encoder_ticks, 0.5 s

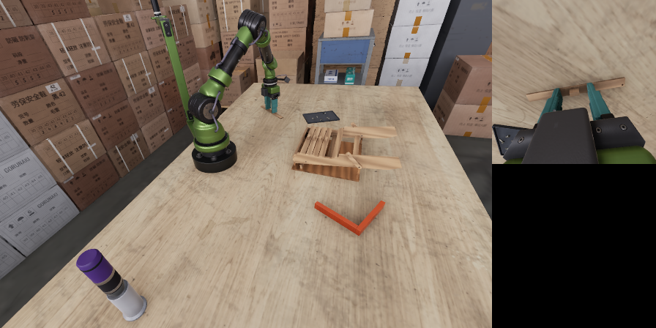R joints -13 44 29 94 -42 57 -146, 387 258 20, 0 0 -100, -7 100 0, 50. Camera -134 -724 504, 27 76 -60, 91 -40 -10
1904,2550,2380,3114,1572,2700,383,50

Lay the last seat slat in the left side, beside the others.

1901,2550,2379,3112,1568,2705,380,3
